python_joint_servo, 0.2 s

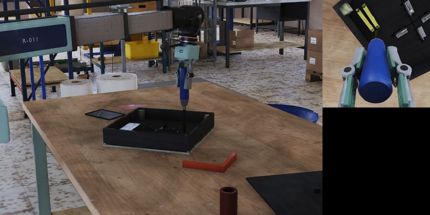R joints -17 91 164 164 0 -100 3, 771 223 209, -14 -3 -99, -25 97 0, 31. Torso joints 685. Base. Camera 16 -1396 583, 37 90 -25, 92 -39 -2
arm.servo_j([-0.298, 1.596, 0.164, 0.164, 0.002, -1.739, 0.046])
arm.gripper.move(0.031)
torso.move(0.685)
base.move(0.000, 0.000, 0.000)

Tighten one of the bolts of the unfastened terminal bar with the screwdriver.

arm.servo_j([-0.298, 1.593, 0.164, 0.164, 0.003, -1.735, 0.046])
arm.gripper.move(0.022)
